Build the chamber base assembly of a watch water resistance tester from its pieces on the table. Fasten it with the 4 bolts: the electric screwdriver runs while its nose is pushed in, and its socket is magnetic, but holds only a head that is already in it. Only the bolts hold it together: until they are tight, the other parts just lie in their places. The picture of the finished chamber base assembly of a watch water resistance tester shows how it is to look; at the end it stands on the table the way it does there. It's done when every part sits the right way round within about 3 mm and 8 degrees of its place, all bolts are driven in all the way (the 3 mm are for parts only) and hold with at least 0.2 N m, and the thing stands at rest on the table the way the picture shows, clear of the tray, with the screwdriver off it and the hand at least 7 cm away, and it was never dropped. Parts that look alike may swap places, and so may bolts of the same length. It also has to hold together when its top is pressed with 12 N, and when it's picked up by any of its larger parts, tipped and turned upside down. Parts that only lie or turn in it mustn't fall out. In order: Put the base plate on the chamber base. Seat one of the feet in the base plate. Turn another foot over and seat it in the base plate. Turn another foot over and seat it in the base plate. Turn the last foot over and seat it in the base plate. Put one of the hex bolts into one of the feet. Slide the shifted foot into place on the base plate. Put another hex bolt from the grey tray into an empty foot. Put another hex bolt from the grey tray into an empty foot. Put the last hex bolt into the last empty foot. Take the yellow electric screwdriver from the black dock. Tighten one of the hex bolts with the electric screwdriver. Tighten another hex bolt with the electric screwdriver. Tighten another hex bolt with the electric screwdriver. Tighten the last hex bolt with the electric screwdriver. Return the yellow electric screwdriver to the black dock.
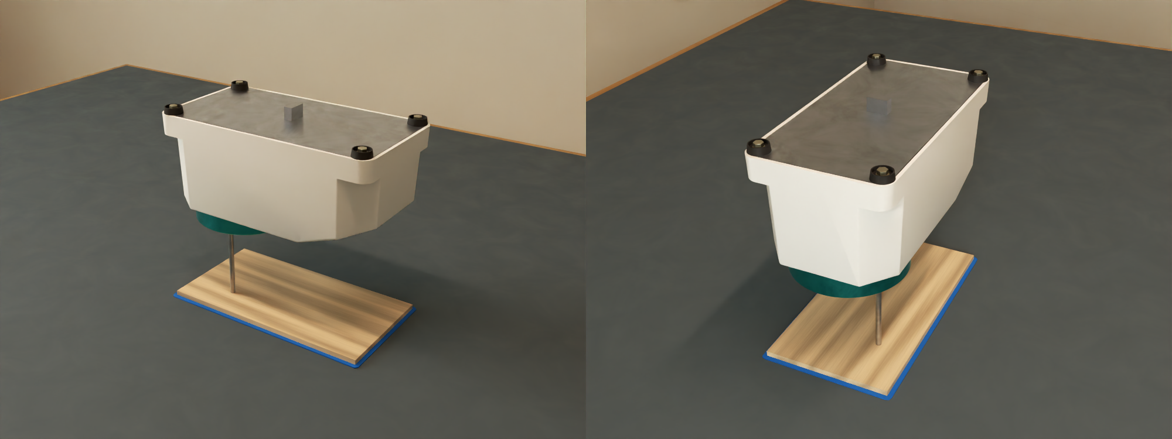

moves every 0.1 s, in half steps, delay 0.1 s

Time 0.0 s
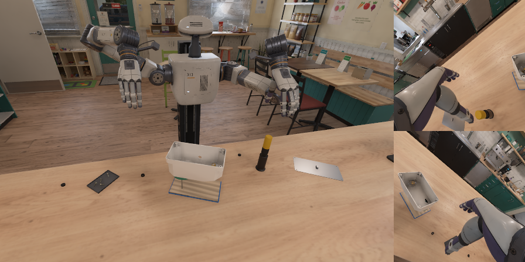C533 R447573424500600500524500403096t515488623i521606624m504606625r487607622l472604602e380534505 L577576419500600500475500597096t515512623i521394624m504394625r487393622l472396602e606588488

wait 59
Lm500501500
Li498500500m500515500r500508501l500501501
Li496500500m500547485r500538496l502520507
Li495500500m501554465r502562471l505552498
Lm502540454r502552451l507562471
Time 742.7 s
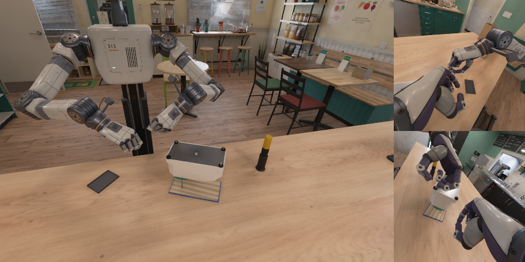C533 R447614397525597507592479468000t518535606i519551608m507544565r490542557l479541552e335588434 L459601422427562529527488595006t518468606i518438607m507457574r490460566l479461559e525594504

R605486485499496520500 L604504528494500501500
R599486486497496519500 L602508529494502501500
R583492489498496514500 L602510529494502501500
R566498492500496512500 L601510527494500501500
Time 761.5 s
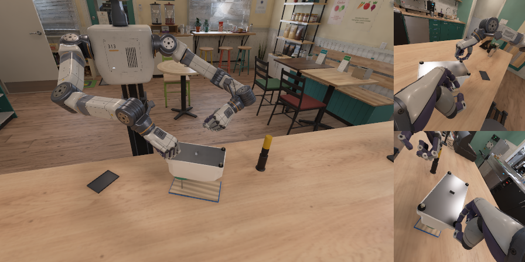C533 R477618393505600508596498473000t518535606i519551608m507544565r490542557l479541552e378577430 L511608436426564521527500596006t518468606i518438607m507457574r490460566l479461559e537586528

hold
hold
hold
hold
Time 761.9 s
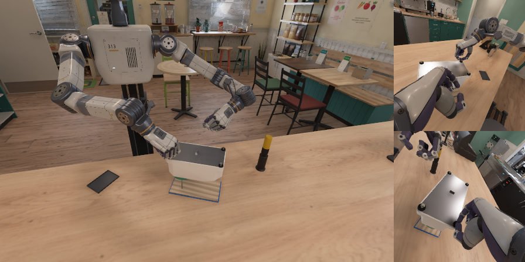C533 R477618393505600508596498473000t518535606i519551608m507544565r490542557l479541552e378577430 L511608436426564521527500596006t518468606i518438607m507457574r490460566l479461559e537586528

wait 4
R500502500 L500502500
R500506500 L500506500
R500506500 L500508500
R500504500
hold
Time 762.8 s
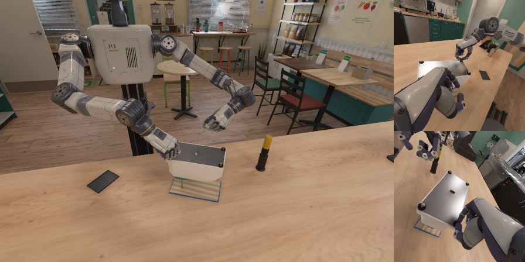C533 R477619393505600508596498473000t518535606i519551608m507544565r490542557l479541552e378577430 L511609436426564521527500596006t518468606i518438607m507457574r490460566l479461559e537586528

hold
hold
hold
hold
hold
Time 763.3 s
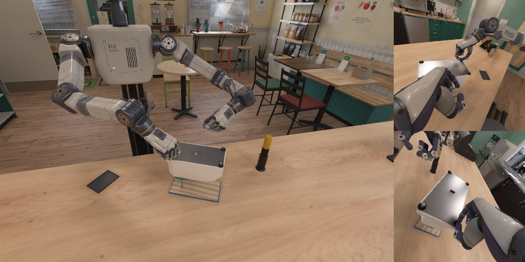C533 R477619393505600508596498473000t518535606i519551608m507544565r490542557l479541552e378577430 L511609436426564521527500596006t518468606i518438607m507457574r490460566l479461559e537586528

hold
hold
Rt501503499i501497498
Rt500501499i500499499
Rt500499500i500501500
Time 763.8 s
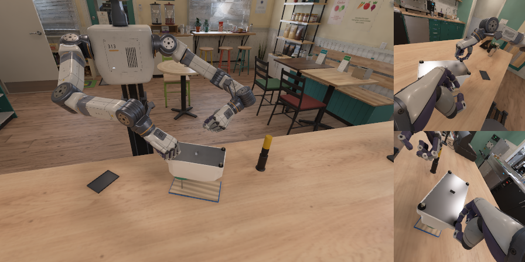C533 R477619393505600508596498473000t518535607i520551608m507544565r490542557l479541552e378577430 L511609436426564521527500596006t518468606i518438607m507457574r490460566l479461559e537586528

Rt500497500i499503500
Rt500495501i499505501
Rt499491500i498513500m500500502r500500502l500499502
Rt500497500i499510500m500501504l500500503
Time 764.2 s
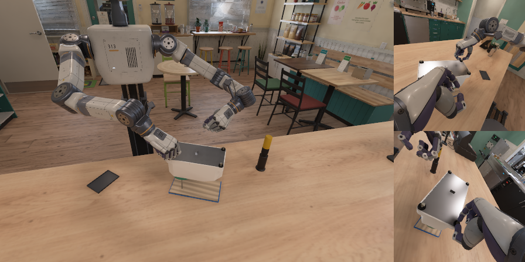C533 R477619393505600508596498473004t518531607i519555608m507544565r490542557l479541552e378577430 L511609436426564521527500596006t518468606i518438607m507457574r490460566l479461559e537586528

Rt500501499m500499506r500499506l500499503
Rt500503500m500500506r500500504l500500503
Rm500499505r500500503
Rr500500502l500500502
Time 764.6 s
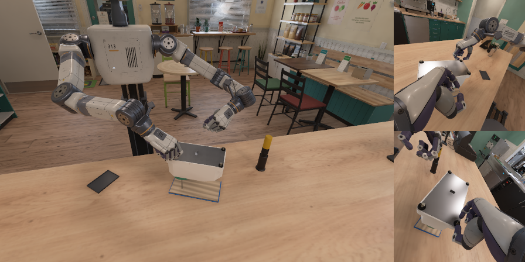C533 R477619393505600508596498473009t517530607i518564608m507544572r490542563l478540557e378577430 L511609436426564521527500596006t518468606i518438607m507457574r490460566l479461559e537586528

hold
Rr500500502
Rr500499501l501500501
Rr500499501
Rr500499501l500499501
Rl500499501
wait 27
Lt500507500i499494500
R500496500 L510496500500496502500t498517503i497482503
